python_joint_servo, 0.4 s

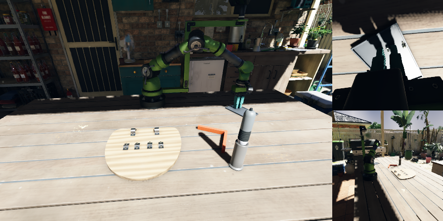R joints -52 55 39 78 -56 70 -107, 127 501 21, 0 1 -100, -10 99 1, 12. Camera 906 29 422, -88 5 -47, 7 100 -2
arm.servo_j([-0.906, 0.960, 0.689, 1.368, -0.985, 1.221, -1.866])
arm.gripper.move(0.012)

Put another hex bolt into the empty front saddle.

arm.servo_j([-0.907, 0.963, 0.688, 1.373, -0.985, 1.213, -1.860])
